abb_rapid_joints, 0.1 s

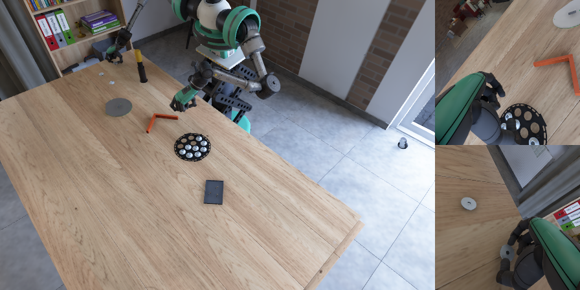R joints 14 92 -37 108 38 -54 94, 429 -516 779, 0 0 -100, 65 -76 0, 14, tips 17 27 107, 18 67 108, 6 45 64, -10 42 57, -22 41 52. L joints 22 53 -3 123 57 -83 10, 479 272 932, 0 1 -100, -94 35 0, 26, tips 16 -19 107, 16 -75 108, 6 -43 74, -10 -40 66, -21 -39 59. Torso joints 229. Base. Camera 1023 1062 1774, -46 -48 -75, -73 68 1
T_ROB_R: MoveAbsJ [14.3,92.4,-37.4,108.4,37.8,-54.0,94.4], vmax, fine, tool0;
T_ROB_R: g_MoveTo 14.0;
T_ROB_R: Set_thumb [16.7,26.6,106.7];
T_ROB_R: Set_index [18.0,66.7,107.6];
T_ROB_R: Set_middle [6.4,44.6,64.3];
T_ROB_R: Set_ring [-10.0,42.2,57.4];
T_ROB_R: Set_little [-22.0,41.4,52.2];
T_ROB_L: MoveAbsJ [22.2,52.8,-3.3,122.6,56.9,-82.5,9.6], vmax, fine, tool0;
T_ROB_L: g_MoveTo 25.8;
T_ROB_L: Set_thumb [16.5,-18.6,106.5];
T_ROB_L: Set_index [16.2,-75.4,107.6];
T_ROB_L: Set_middle [6.4,-43.4,73.9];
T_ROB_L: Set_ring [-10.2,-39.9,66.4];
T_ROB_L: Set_little [-21.0,-39.4,59.4];
Set_torso [229.0];
Set_base [0.0,0.0,0.0];

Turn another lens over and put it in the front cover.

T_ROB_R: MoveAbsJ [15.5,97.4,-36.6,111.3,42.5,-54.2,93.8], vmax, fine, tool0;
T_ROB_R: g_MoveTo 0.0;
T_ROB_R: Set_thumb [17.7,29.8,105.4];
T_ROB_R: Set_index [18.4,63.5,106.5];
T_ROB_R: Set_middle [6.4,44.7,64.2];
T_ROB_R: Set_ring [-10.5,41.7,58.2];
T_ROB_R: Set_little [-21.8,41.4,52.1];
T_ROB_L: Set_thumb [16.4,-18.5,106.6];
T_ROB_L: Set_index [16.1,-75.5,107.5];
T_ROB_L: Set_middle [6.4,-43.4,73.7];
T_ROB_L: Set_ring [-10.3,-39.8,66.4];
T_ROB_L: Set_little [-21.6,-39.4,59.7];
Set_base [0.0,-0.1,0.0];
